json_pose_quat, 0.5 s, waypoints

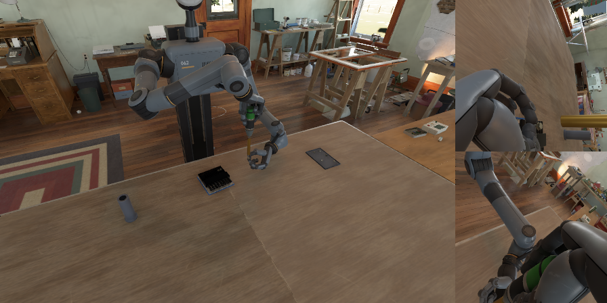R 503 81 299, -2 2 -100, -37 93 2, 26, tips 16 18 123, 25 59 125, 6 62 124, -14 42 56. L 506 78 93, -15 -98 13, -84 20 50, 0, tips 17 -38 107, 24 -51 109, 6 -44 69, -13 -41 60. Base. Camera 1181 -288 722, -74 30 -60, 38 92 -2
{"right": {"position": [0.503, 0.081, 0.299], "rotation": [0.009, 0.191, -0.982, -0.010], "gripper": 0.026, "thumb": [0.016, 0.018, 0.123], "index": [0.025, 0.059, 0.125], "middle": [0.006, 0.062, 0.124], "ring": [-0.014, 0.042, 0.056]}, "left": {"position": [0.506, 0.078, 0.093], "rotation": [0.679, 0.546, -0.372, 0.320], "gripper": 0.000, "thumb": [0.017, -0.038, 0.107], "index": [0.024, -0.051, 0.109], "middle": [0.006, -0.044, 0.069], "ring": [-0.013, -0.041, 0.060]}, "base": [0.000, 0.000, 0.000]}

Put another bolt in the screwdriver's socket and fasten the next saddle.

{"right": {"position": [0.503, 0.081, 0.300], "rotation": [0.008, 0.191, -0.982, -0.010], "gripper": 0.011, "thumb": [0.019, 0.047, 0.115], "index": [0.025, 0.048, 0.121], "middle": [0.006, 0.044, 0.115], "ring": [-0.013, 0.042, 0.056]}, "left": {"position": [0.505, 0.078, 0.093], "thumb": [0.018, -0.040, 0.107], "index": [0.024, -0.047, 0.107], "middle": [0.006, -0.044, 0.068], "ring": [-0.013, -0.040, 0.061]}}
